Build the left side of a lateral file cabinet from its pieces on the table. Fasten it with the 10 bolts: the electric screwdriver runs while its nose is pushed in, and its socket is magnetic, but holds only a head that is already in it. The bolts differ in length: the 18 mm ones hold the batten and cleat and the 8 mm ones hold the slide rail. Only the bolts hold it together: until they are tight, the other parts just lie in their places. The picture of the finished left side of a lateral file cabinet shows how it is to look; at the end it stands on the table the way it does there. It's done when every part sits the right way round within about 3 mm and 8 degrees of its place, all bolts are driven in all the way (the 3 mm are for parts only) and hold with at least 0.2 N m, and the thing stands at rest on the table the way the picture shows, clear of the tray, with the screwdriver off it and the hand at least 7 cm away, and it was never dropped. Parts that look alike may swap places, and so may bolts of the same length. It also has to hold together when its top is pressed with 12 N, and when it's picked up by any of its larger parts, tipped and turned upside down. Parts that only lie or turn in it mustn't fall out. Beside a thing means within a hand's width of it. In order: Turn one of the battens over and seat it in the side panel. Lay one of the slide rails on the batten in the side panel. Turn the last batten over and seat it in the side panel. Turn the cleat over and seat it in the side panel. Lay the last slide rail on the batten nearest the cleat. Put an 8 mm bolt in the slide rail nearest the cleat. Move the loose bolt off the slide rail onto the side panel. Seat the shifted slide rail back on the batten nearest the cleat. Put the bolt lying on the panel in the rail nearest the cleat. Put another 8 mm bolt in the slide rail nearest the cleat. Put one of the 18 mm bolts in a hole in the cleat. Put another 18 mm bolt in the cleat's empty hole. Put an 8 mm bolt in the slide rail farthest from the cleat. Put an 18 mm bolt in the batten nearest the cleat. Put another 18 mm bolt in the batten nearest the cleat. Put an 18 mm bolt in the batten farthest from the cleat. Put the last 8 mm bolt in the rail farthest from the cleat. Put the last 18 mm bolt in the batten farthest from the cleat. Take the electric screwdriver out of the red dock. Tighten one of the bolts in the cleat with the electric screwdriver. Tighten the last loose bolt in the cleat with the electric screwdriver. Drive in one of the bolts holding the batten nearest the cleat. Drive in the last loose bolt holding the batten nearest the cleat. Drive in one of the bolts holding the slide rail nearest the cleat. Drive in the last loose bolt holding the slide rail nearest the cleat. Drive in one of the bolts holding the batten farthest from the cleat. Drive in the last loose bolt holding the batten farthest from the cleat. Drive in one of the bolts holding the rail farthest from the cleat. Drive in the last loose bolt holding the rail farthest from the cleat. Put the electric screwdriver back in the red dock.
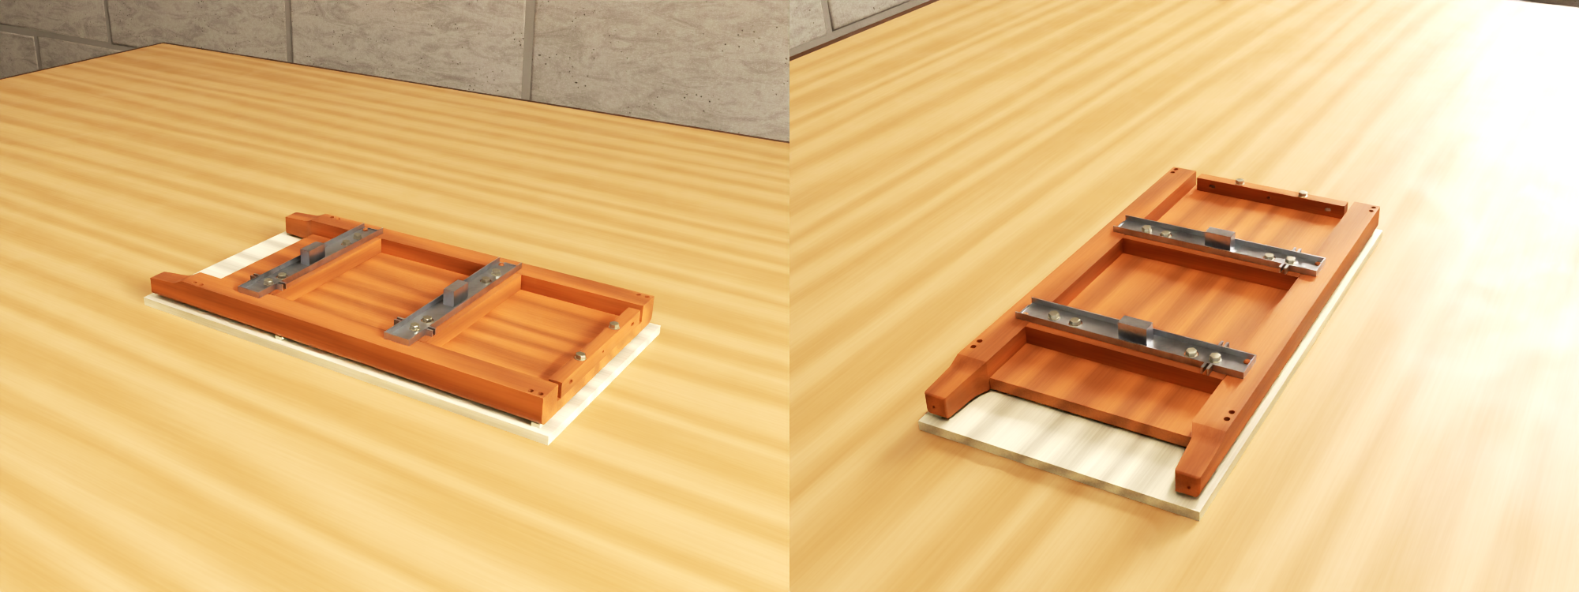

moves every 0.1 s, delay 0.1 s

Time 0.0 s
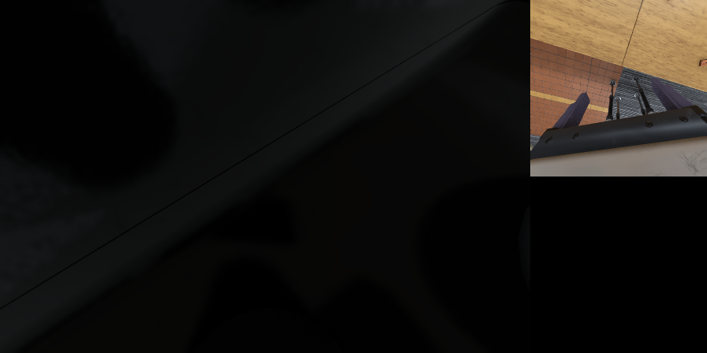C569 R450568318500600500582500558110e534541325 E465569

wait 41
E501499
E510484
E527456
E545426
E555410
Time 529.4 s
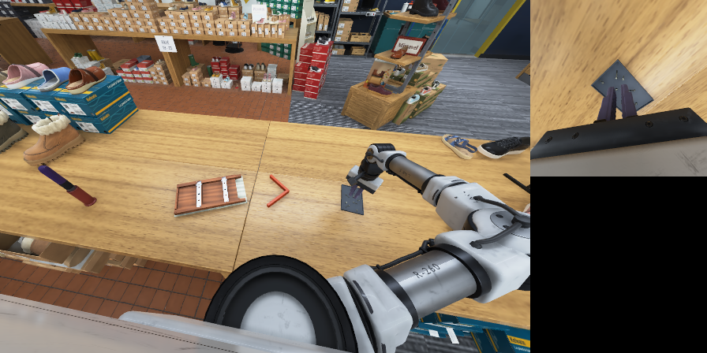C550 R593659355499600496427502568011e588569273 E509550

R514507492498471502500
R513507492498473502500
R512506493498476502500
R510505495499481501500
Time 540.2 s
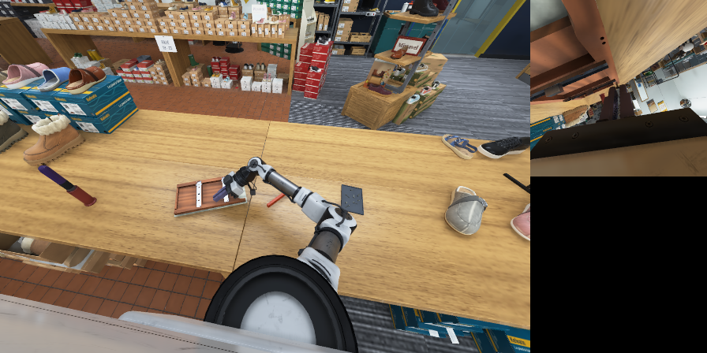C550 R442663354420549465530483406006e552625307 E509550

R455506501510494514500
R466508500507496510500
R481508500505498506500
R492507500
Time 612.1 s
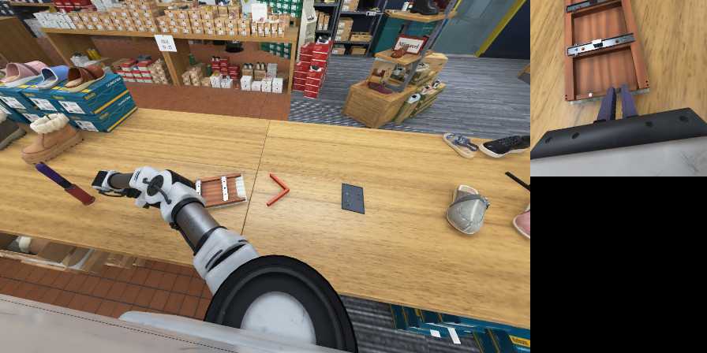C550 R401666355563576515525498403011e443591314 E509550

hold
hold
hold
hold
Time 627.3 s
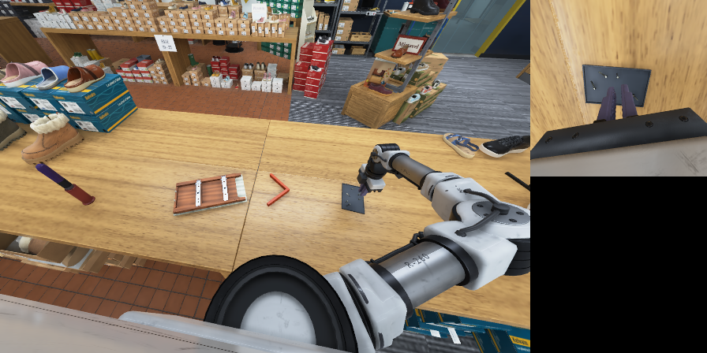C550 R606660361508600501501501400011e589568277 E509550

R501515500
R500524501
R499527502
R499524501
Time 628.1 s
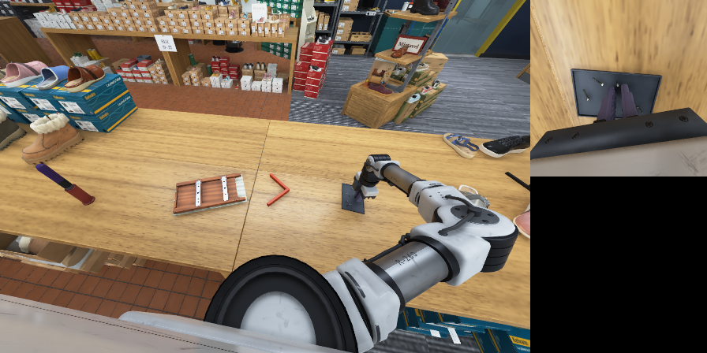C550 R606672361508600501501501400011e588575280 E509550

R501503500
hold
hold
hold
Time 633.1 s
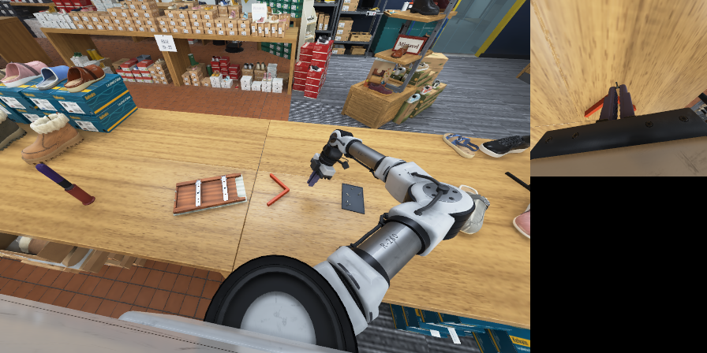C550 R548656371465592484520490402006e582577294 E509550

R447499508498497513500
R447500507498497513500
R447501507498496513500
R445502508498497513500
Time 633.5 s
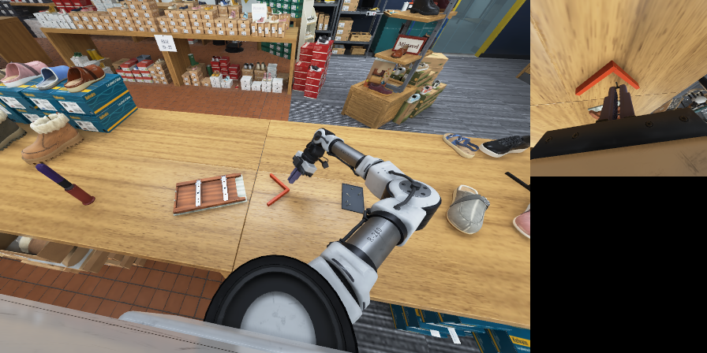C550 R526656374450584478526491404006e577584301 E509550

R444503508498497513500
R445502508498497513500
R446502508498497513500e477519519
R447502509499497513500
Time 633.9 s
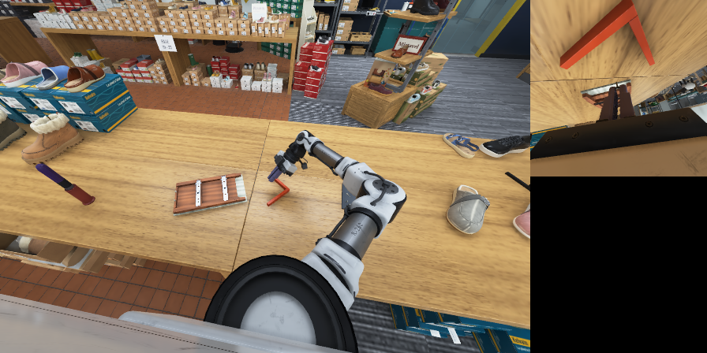C550 R506656376439574474532493405006e568593309 E509550

R446502509499498513500
R446502509499498513500
R446503509499498513500
R447504509499498513500
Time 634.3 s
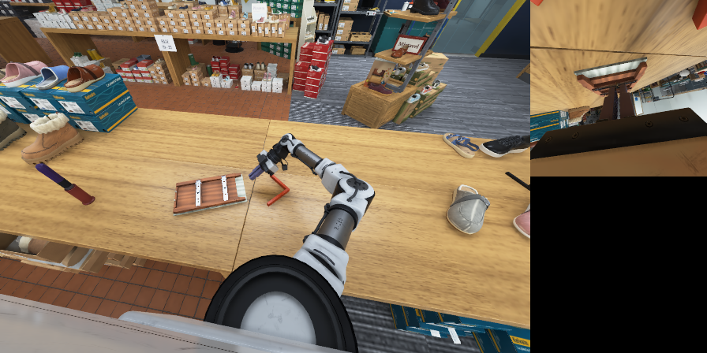C550 R481657380426560469537497407006e557601317 E509550

R448504509499498513500
R449504509499499512500
R455506508500499511500
R467508506500500508500
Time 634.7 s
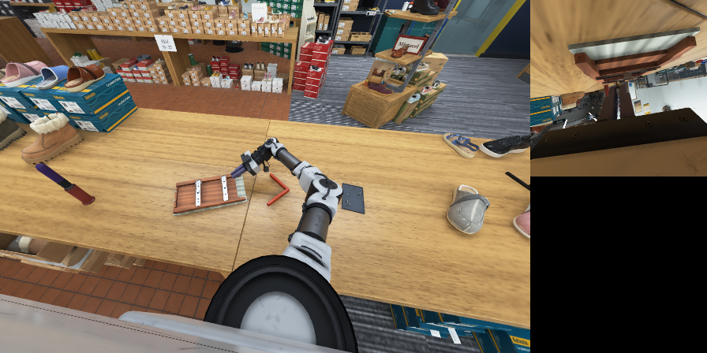C550 R459659384418545465540503408006e542610324 E509550

R480509504500500505500
R490508502500500503500
R496506500
hold
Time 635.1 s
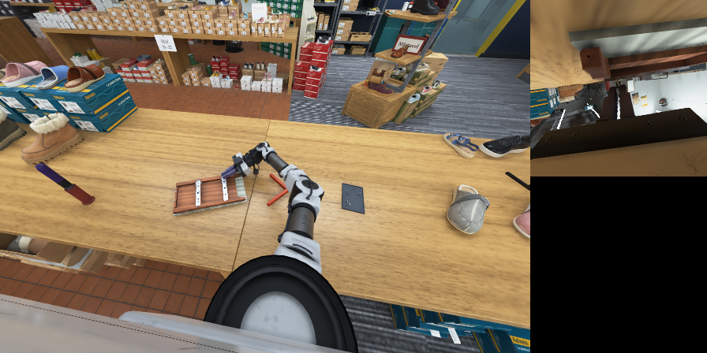C550 R449662386414537465540506409006e532614326 E509550

hold
R501501500
hold
hold
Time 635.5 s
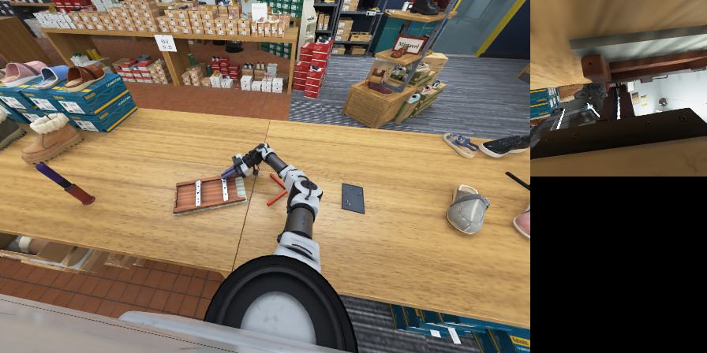C550 R449663386414537465540506409006e531615326 E509550

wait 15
R500500499
hold
R500500499
hold
hold
hold
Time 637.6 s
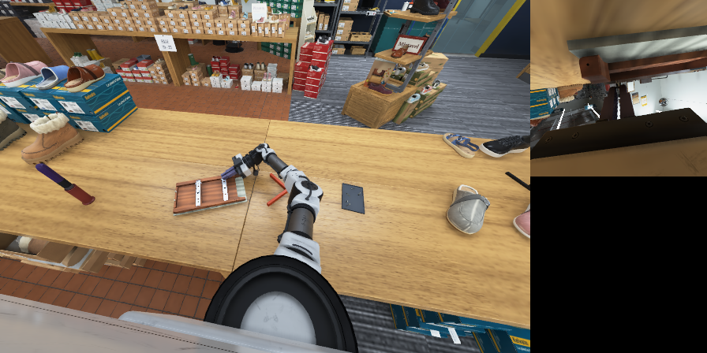C550 R449663386414537465540506409006e532615326 E509550

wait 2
R500501500
R501501500
R501502500
hold
R500502500
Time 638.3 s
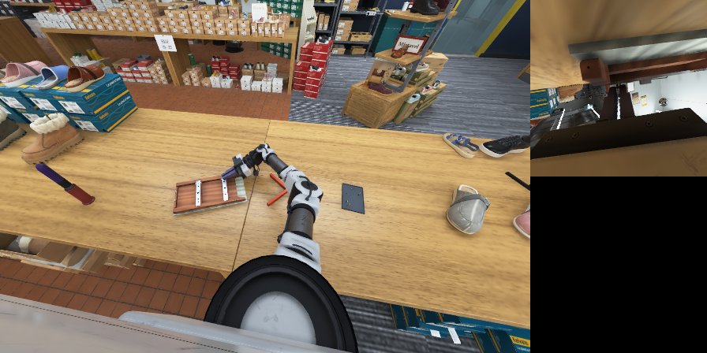C550 R450663386414537465540506409006e532615326 E509550

R500502500
R500503500
R500504500
hold
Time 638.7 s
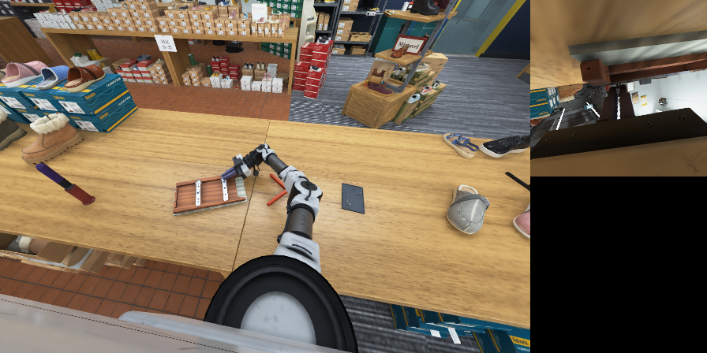C550 R450663386414537465540506409006e531615326 E509550

hold
hold
hold
hold
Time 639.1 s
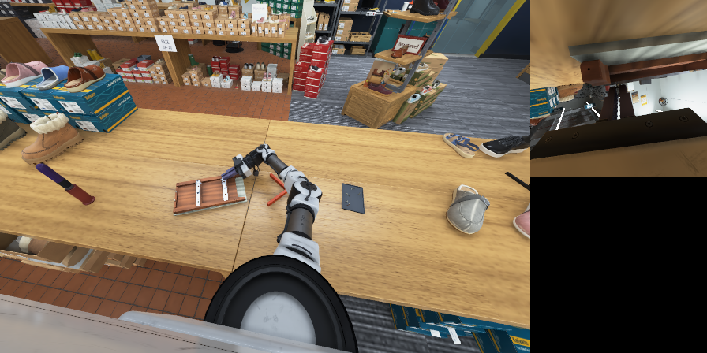C550 R450663386414536465540507409006e531615326 E509550

hold
hold
hold
hold
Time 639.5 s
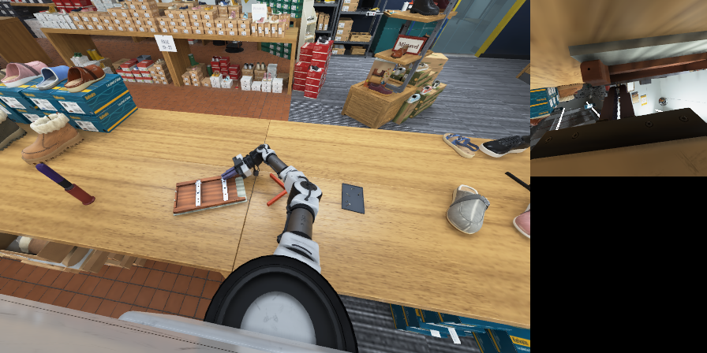C550 R450663386414536465540507409006e531615326 E509550

R500501499
R500500499
R499500499
hold
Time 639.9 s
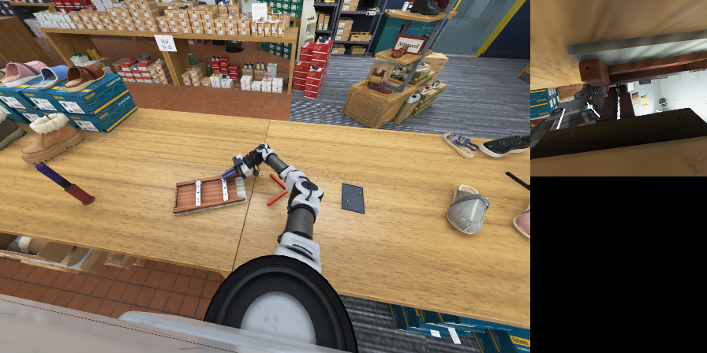C551 R450665382415537463542506409006e533617323 E509550

R499500499
hold
R500501500
hold
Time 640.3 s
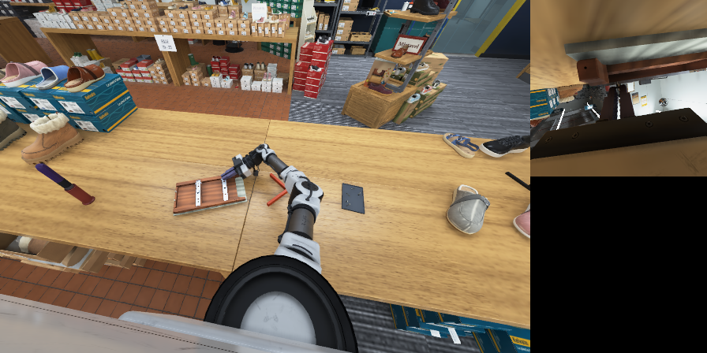C551 R450665381415537463542506409006e534617323 E509550

R500502500
R500502500
hold
hold
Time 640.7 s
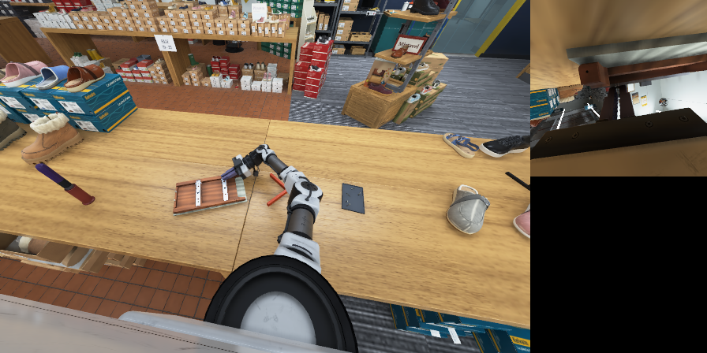C550 R450664385414537465540506409006e532615325 E509550

hold
hold
hold
hold
hold
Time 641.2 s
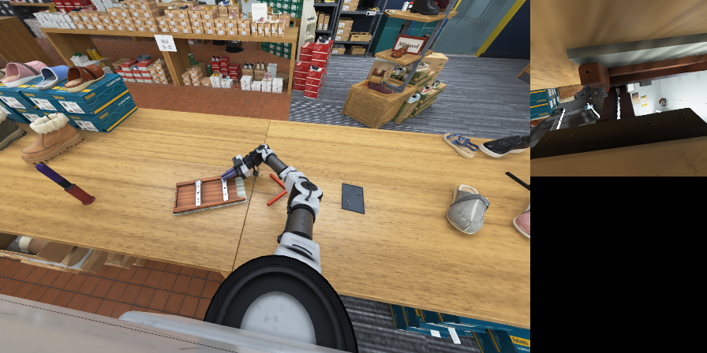C550 R450664385414537465540506409006e531615325 E509550

hold
R500501500
hold
hold
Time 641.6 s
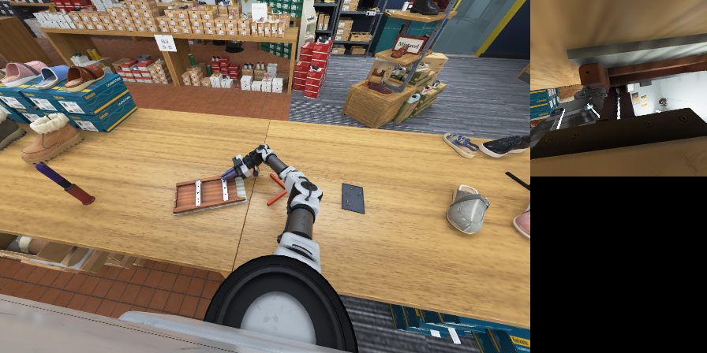C550 R450664385414537465540506409006e531615325 E509550

R500501500
hold
hold
hold
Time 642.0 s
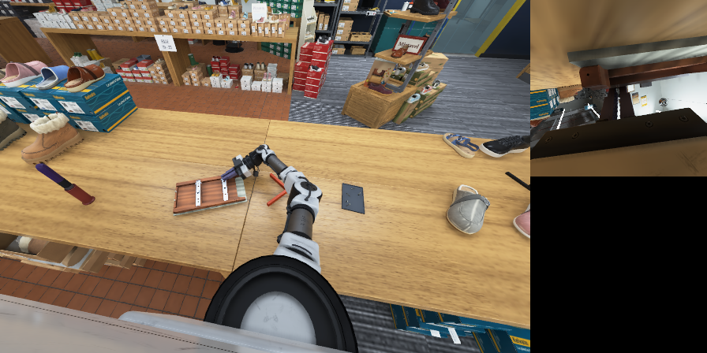C550 R450664385414537465540506409006e531616325 E509550

hold
hold
R500500500500500500515
R500500500500500500505
hold
